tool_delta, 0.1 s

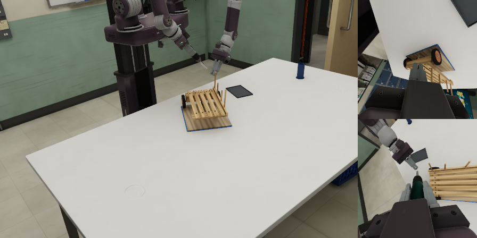R 22 488 1623, 53 75 40, 27 30 -92, 31. L 136 652 1723, -45 81 -37, 72 9 -69, 2. Base. Camera 794, -4 47 88, 100 8 0

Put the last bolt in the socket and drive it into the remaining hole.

R494497504501501498489 L482498500501491515502 B500500500
